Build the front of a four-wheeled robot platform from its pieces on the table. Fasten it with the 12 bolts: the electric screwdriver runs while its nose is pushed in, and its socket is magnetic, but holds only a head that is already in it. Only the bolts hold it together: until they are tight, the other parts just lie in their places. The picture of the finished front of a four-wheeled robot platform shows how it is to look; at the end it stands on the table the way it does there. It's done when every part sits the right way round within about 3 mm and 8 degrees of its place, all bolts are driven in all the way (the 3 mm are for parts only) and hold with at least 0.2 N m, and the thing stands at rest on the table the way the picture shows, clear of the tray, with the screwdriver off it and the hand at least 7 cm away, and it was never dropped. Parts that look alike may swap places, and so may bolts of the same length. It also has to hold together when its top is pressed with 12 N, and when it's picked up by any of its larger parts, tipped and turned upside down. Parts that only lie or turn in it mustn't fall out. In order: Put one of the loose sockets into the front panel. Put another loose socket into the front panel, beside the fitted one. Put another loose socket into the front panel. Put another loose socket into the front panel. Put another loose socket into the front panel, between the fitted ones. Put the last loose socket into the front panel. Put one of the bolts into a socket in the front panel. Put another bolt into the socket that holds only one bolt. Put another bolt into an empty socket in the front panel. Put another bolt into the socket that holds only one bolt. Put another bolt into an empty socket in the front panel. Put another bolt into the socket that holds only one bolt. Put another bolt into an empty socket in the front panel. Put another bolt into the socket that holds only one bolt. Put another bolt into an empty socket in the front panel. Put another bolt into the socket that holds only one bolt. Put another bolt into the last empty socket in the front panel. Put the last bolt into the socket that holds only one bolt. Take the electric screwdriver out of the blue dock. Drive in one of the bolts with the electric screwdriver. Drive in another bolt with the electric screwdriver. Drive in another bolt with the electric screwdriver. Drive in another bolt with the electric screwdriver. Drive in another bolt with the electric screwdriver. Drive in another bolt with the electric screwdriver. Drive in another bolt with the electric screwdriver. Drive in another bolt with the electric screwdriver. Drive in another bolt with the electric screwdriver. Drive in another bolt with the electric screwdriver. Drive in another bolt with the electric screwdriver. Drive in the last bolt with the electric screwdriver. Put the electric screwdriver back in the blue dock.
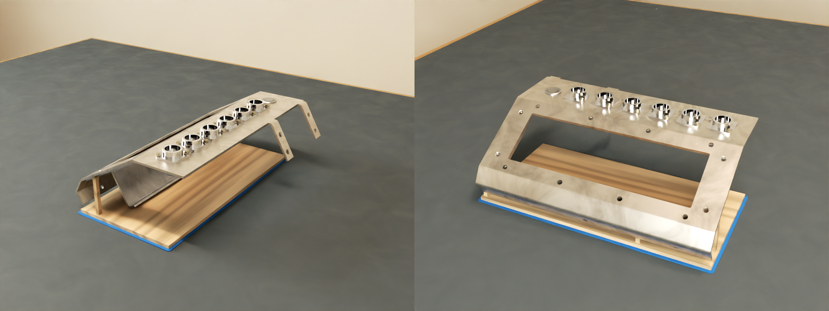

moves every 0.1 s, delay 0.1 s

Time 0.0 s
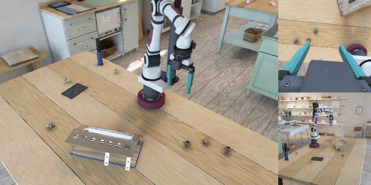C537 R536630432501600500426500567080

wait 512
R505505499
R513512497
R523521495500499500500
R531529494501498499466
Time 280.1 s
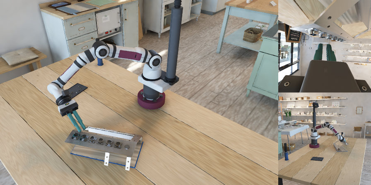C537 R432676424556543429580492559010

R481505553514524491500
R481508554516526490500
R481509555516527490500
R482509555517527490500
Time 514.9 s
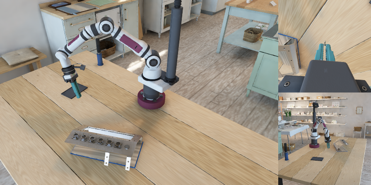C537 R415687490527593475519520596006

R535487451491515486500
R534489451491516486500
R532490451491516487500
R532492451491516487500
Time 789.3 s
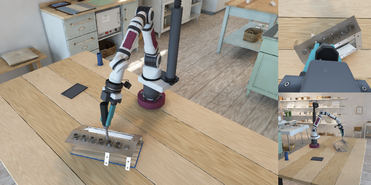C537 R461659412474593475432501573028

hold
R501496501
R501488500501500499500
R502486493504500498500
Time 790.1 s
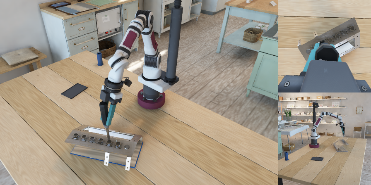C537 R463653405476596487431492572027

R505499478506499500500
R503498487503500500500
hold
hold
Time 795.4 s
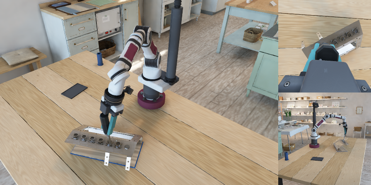C537 R465656398476597496431486571028

R500501500
R500501500
R501501499
hold
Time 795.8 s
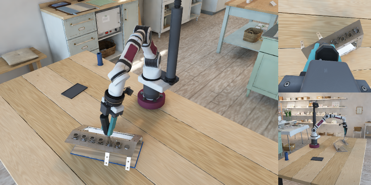C537 R465657398476597496431486571028

R501500498
hold
R500501499
R499501500498499500500
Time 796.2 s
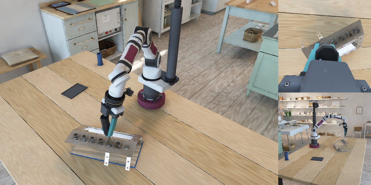C537 R465657398476597497431485571028

R500500502497499500500
R500500503496500500500
R500500504496500500500
R500500504496500500500
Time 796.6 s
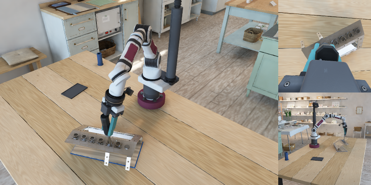C537 R465657399476597493431488571028

R501499505496500500500
R500500505496501500500
R500500505496500500500
R500500505497500500500
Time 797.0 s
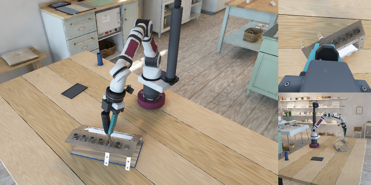C537 R465657401476596487431492572028

R500500506497500500500
R500500506497500500500
R500499505496500500500
R500499505497500501500
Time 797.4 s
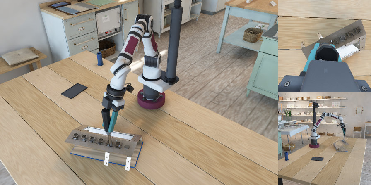C537 R465657403476595481431496572028

R500499506497500501500
R500499506497500500500
R500500504498501500500
R500501502
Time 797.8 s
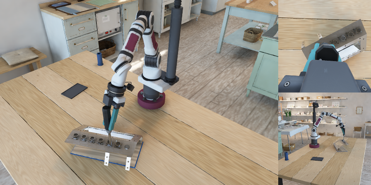C537 R465657405475594476431501572028

R500502500
hold
R500503500
R500503500
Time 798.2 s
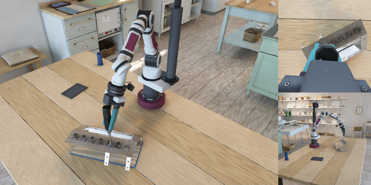C537 R465657405475594476431501573028

R500504500
R500504500
R500504500
hold
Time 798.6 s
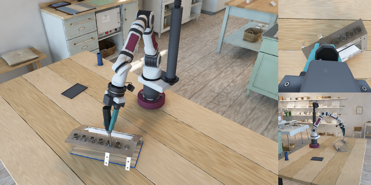C537 R465657405475594476431500573028

hold
hold
R500504500
hold
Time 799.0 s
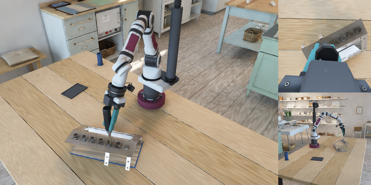C537 R465657405475594476431500573028

hold
hold
hold
R500503501
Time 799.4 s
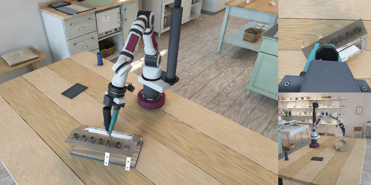C537 R465658405475594476431500573028

R499504501
hold
R499504501
R500504501
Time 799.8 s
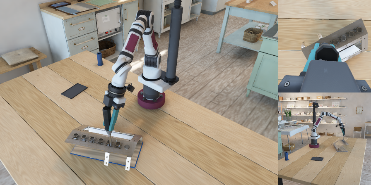C537 R465658405475594476431501573028

hold
R500503500
hold
R499504500
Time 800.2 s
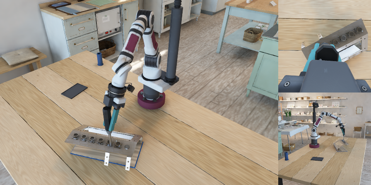C537 R465658405475594476431500573028

hold
hold
hold
hold
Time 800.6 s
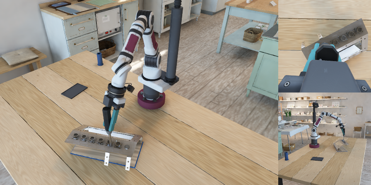C537 R465658405475594476431501573028

R500504501
hold
hold
hold
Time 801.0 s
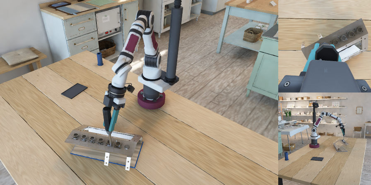C537 R465658405475594476431501573028

hold
R499504501
hold
hold
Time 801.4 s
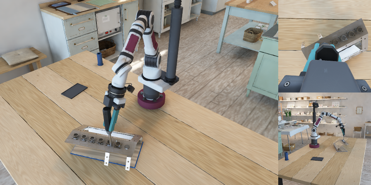C537 R465659405475594475431501572028

hold
hold
hold
hold
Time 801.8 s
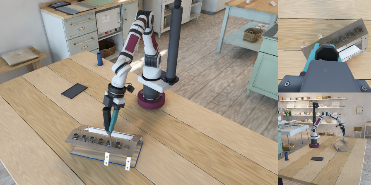C537 R465658405475594476431501573028

hold
hold
hold
hold
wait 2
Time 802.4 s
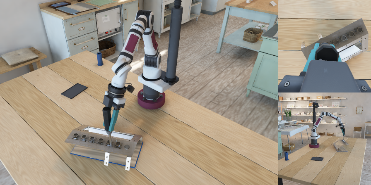C537 R465658405475594476431501573028

hold
hold
hold
hold
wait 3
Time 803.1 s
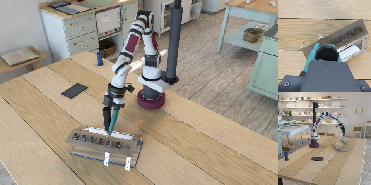C537 R465658405475594476431501573028

hold
hold
hold
hold
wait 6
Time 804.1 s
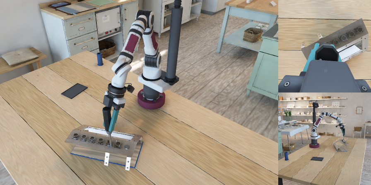C537 R465658405475594476431501573028

hold
hold
hold
hold
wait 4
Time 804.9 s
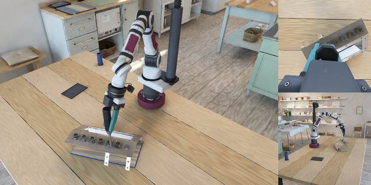C537 R465658405475594476431501573028

hold
hold
hold
hold
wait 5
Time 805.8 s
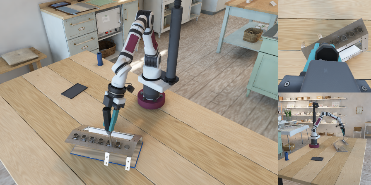C537 R465658405475594476431501573028

hold
hold
hold
hold
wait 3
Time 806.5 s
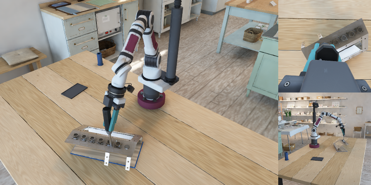C537 R465658405475594476431501573028

hold
hold
hold
hold
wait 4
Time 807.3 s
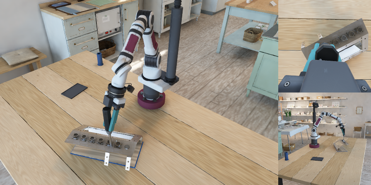C537 R465658405475594476431501573028

hold
hold
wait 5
R500500501
R500491501
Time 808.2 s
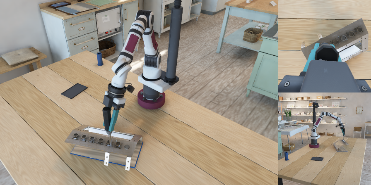C537 R465658405475594476431501573028

R501486504499500500500
R503485513494499499500
R505490521488499498500
R506497527485499497500
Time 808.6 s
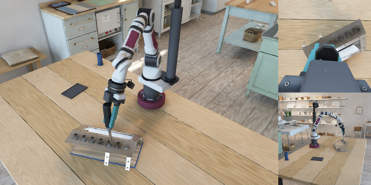C537 R466654408476592470431506572028

R506500526487499496500
R505501520491499497500
R503500513495500499500
R502499508497500499500
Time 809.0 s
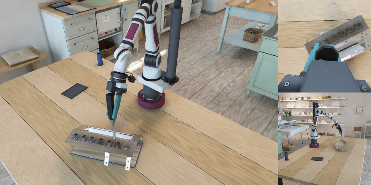C537 R468654417480586453431521569028

R501499505498500499500
R500499503
hold
R501499501499500500500
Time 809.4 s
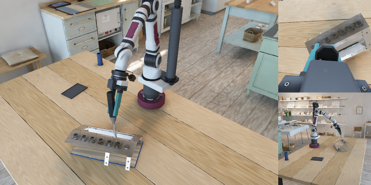C537 R468654419481585451431524568028

R501499501
hold
hold
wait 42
R500501499
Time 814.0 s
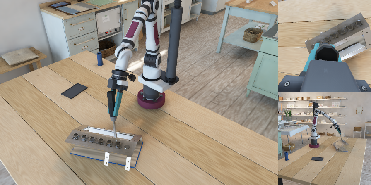C537 R468654420481585450431524568028

R500503498
R500505498
R501505498
R501505498
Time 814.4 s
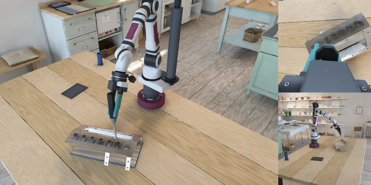C537 R468656419481585451431524568028

R500504499
R500503500
hold
R501501500
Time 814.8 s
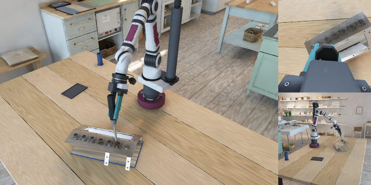C537 R468657418481585450431524568028

R501501501
R500501501
hold
R499500501
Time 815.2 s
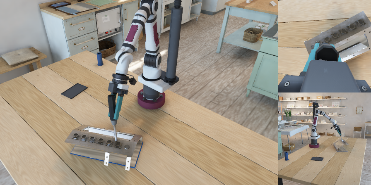C537 R469657418481584450431525568028

hold
R500501501501500500500
R500500499503500500500
R501500497504500501500
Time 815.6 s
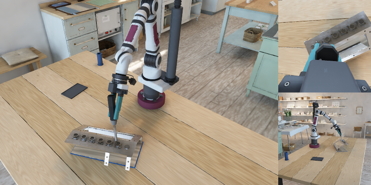C537 R469657418481585451431524568028

R501499496504500501500
R501499496504500501500
R501499495504500501500
R501499495504500501500
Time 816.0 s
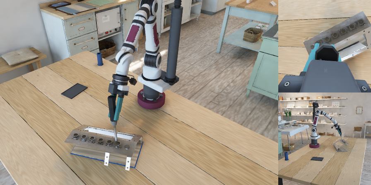C537 R469657417480588456431519570028

R501499495504500501500
R501500495504500501500
R501500494503499501500
R501500494503499500500
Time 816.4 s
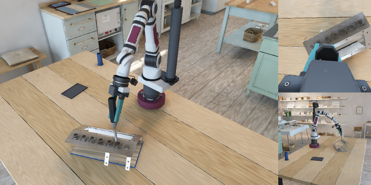C537 R469657415478590462430513570028

R501500494503500500500
R501499495504500501500
R501499495504500501500
R501499495504500501500
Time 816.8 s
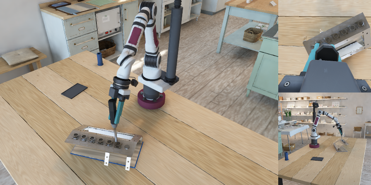C537 R470657412477592467430508571028

R501499495504500501500
R501499495504500501500
R501499495504500501500
R502499496503500501500
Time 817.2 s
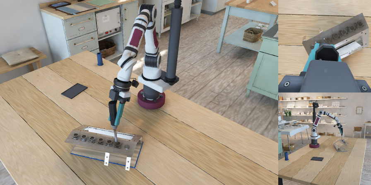C537 R470657410476593473430502571028

R501500497
R501501499
hold
R501502501
